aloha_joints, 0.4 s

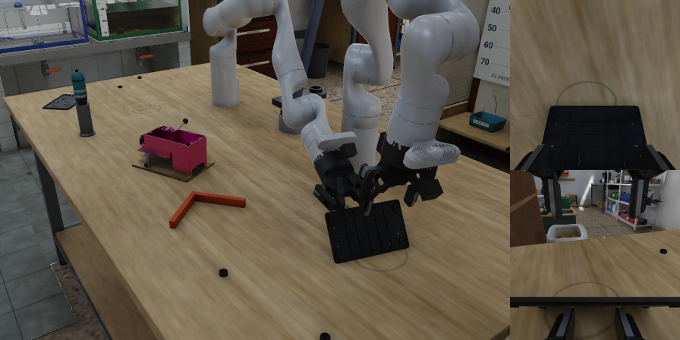R joints 75 72 -6 67 -10 -28 13, 263 536 58, 25 89 -38, 96 -27 0, 39. L joints -28 34 42 104 -26 65 7, 290 631 137, -6 -20 -98, 96 -27 0, 82. Camera 906 1118 586, -50 -74 -46, -83 56 0
[-0.484, 0.597, 0.734, 1.816, -0.460, 1.131, 0.126, 0.96, 1.314, 1.262, -0.097, 1.171, -0.177, -0.483, 0.228, 0.45]

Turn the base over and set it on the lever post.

[-0.485, 0.598, 0.734, 1.814, -0.461, 1.131, 0.126, 0.96, 1.316, 1.251, -0.091, 1.203, -0.191, -0.458, 0.233, 0.45]
